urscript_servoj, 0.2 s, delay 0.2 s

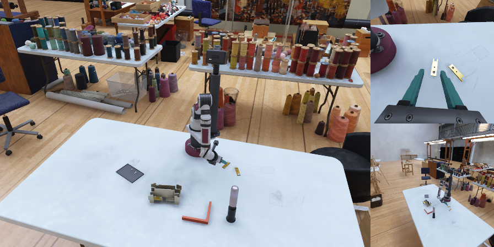R joints -66 41 124 19 66 -11, -27 232 60, -65 -26 -71, -43 90 7, 42. Camera 774 1251 1174, -40 -73 -55, -88 48 0
servoj([-1.1490, 0.7237, 2.1557, 0.3248, 1.1493, -0.1924])
rq_move(121)

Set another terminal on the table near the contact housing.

servoj([-1.2259, 0.8306, 2.1676, 0.4712, 1.1333, -0.1792])
